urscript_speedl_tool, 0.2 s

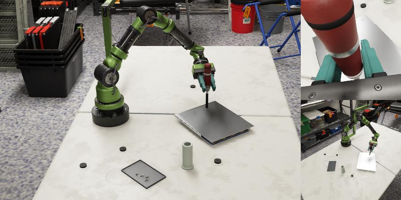R 219 874 1735, 16 44 -89, -98 0 -18, 34. Camera 1019, -2 47 88, 100 4 0

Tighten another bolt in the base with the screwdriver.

speedl(in_tool([-0.006, 0.004, 0.001, 0.00, 0.00, 0.00]), a=5)
rq_move(255)
